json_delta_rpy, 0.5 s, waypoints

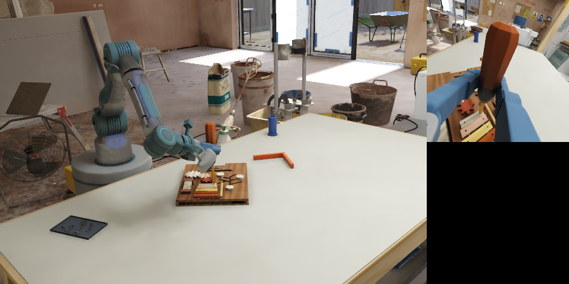R 594 79 167, -4 93 -37, 100 5 0, 33. Base. Camera 1688 -878 713, -71 62 -34, 67 74 -5

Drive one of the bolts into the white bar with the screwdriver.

{"arm": {"position": {"x": 0.0, "y": 0.3, "z": -3.0}, "rotation": {"roll": 0.1, "pitch": 0.1, "yaw": 0.0}, "grip": 0.22}}
